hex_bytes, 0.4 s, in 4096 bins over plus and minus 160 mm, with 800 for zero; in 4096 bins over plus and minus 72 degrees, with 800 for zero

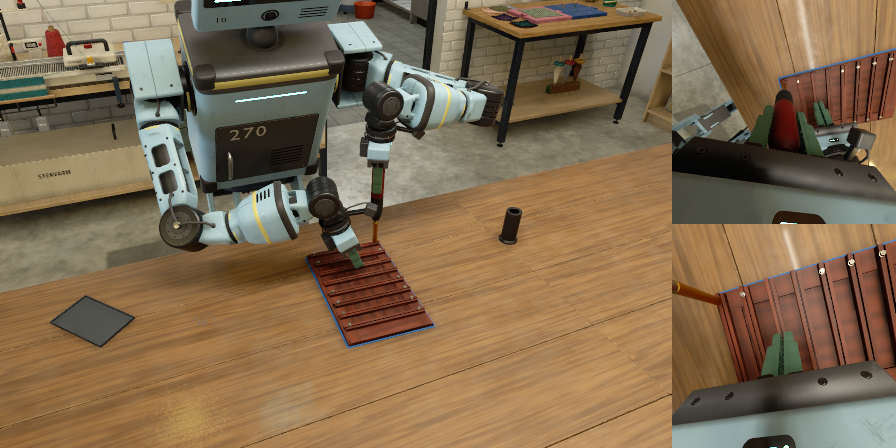R 57 812 1020, 38 92 11, 29 -1 -96, 3. L 105 658 1119, 0 100 0, -14 0 -99, 30. Base. Camera 1604, 1 57 82, 100 -1 0

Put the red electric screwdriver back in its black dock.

81B8017C7800800800F0A7F87FA6BD800800800FF3800800800
